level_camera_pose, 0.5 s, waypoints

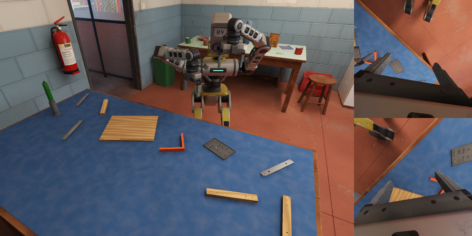R 80 512 1066, 0 100 0, 56 0 -83, 110. L 293 376 1106, 1 100 0, 100 -1 6, 110. Base. Camera 734, 0 55 84, 100 1 0
R520628517500600500556500417110 L573594527501600500600499506110 B500500500

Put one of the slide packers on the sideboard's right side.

R520628517501600500555499417110 L573594527500600500600500506110 B578509622
